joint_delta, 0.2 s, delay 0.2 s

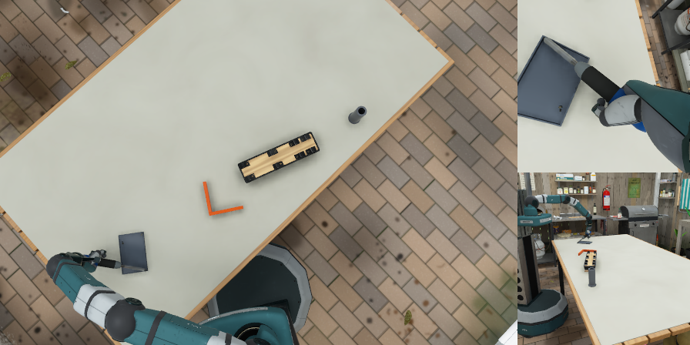R joints -58 80 50 50 -97, 426 512 26, 55 -25 -80, -72 34 -60, 0, tips 36 63 103, 20 35 71, 5 36 69. Torso joints 710. Base. Camera 432 -86 1386, 11 -3 -99, -22 -98 1

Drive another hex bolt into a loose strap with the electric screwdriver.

R501503485508500500t499502499i502510487m501509485 B500500500
